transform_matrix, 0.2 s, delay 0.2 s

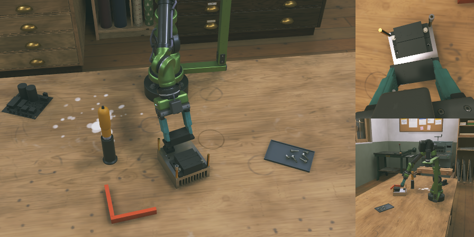R 373 -5 124, 38 14 -92, 28 -96 -3, 63. Camera 1372 -139 1070, -74 10 -66, 13 99 0
matrix: 0.882 0.282 0.376 0.373 0.246 -0.959 0.143 -0.005 0.401 -0.033 -0.915 0.124; gripper: 0.063

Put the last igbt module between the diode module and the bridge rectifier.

matrix: 0.863 0.312 0.396 0.377 0.280 -0.950 0.139 0.000 0.420 -0.009 -0.907 0.097; gripper: 0.050
